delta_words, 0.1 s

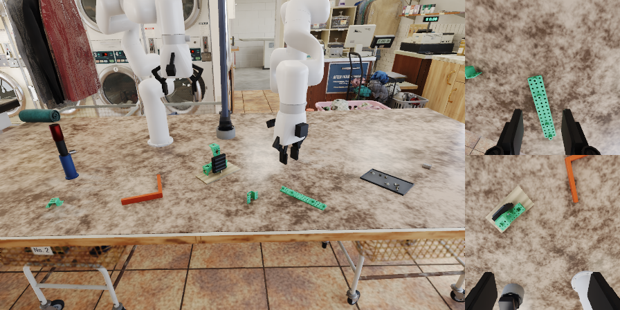R -187 201 904, 0 100 0, -100 0 0, 89. L 174 389 768, 1 100 1, 84 -1 55, 41. Camera 525, -1 45 89, 100 3 0

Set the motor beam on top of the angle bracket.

L right 18 down 36 near 28 tipnear 1 ccw 7
